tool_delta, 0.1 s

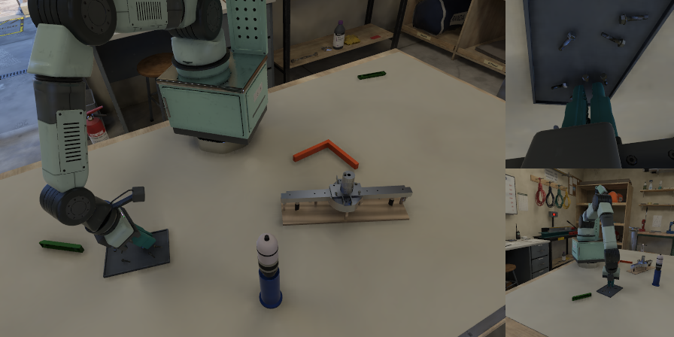R -294 644 468, 33 91 25, -60 0 80, 8. Camera 670, -5 68 73, 100 7 0

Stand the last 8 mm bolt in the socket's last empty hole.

R501500503500500500501
